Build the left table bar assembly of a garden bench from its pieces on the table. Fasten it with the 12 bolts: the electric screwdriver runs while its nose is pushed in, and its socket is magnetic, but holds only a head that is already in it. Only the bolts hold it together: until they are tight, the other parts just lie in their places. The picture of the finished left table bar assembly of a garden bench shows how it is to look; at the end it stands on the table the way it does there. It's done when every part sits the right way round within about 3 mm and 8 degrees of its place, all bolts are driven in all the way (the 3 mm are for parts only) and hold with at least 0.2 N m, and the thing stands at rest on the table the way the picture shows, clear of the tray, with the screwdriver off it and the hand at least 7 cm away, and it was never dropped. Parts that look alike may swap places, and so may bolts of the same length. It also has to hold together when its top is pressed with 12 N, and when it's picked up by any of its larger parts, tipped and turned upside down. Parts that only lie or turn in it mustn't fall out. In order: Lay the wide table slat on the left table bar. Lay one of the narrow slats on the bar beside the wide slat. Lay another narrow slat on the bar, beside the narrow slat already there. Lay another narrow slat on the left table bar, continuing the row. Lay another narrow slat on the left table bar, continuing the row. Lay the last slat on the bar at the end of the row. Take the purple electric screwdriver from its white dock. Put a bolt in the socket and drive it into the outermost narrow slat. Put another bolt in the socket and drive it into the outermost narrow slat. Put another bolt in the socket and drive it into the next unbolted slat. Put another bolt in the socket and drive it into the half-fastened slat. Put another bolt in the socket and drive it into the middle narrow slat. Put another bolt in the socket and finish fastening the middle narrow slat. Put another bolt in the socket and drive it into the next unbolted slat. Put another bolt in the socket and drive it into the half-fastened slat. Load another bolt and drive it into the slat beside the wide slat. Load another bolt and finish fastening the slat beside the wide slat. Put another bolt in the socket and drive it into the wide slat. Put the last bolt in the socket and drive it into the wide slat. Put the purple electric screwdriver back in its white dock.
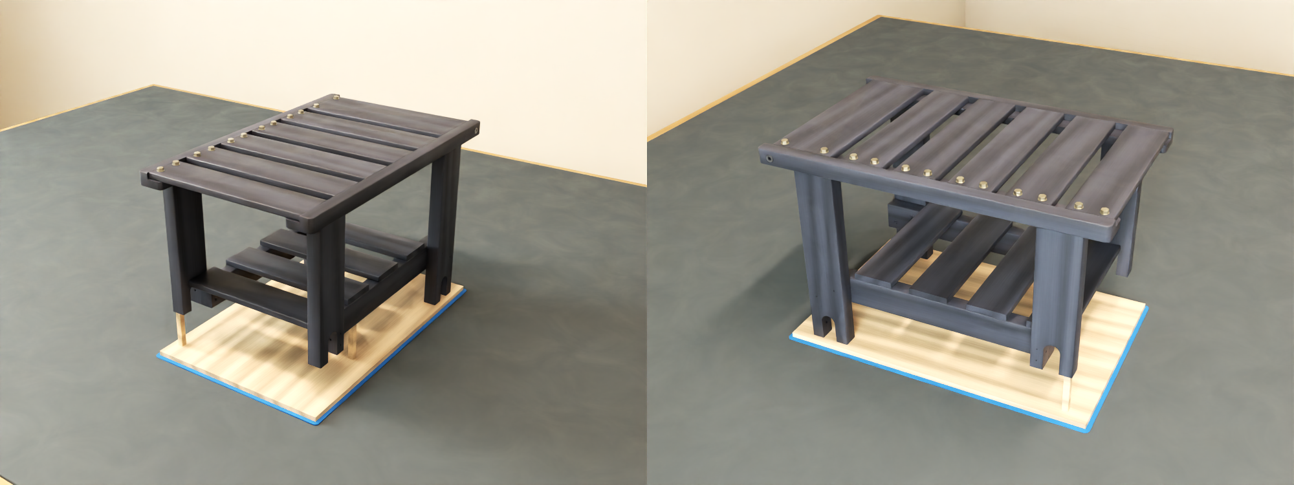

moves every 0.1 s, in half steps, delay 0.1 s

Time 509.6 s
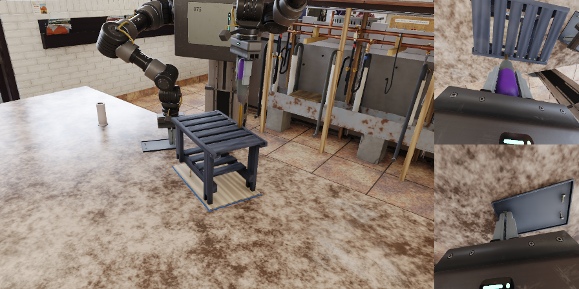C526 R460651562504600498403504475002e405546563 L523567499496600498459500591033e582481521

R518434494466470454500 L500508502
R522428494459464446500
R524426492453464444500
R526428492449466446500
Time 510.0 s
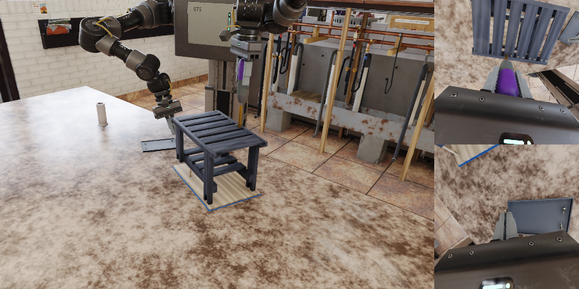C526 R463639561534592480414522454002e387545573 L523567499496600498459501591033e582481521

R526426490442468447500 L500508500
R526428490440472449500
R526428488436476449500e447566622
R528426486432478451500
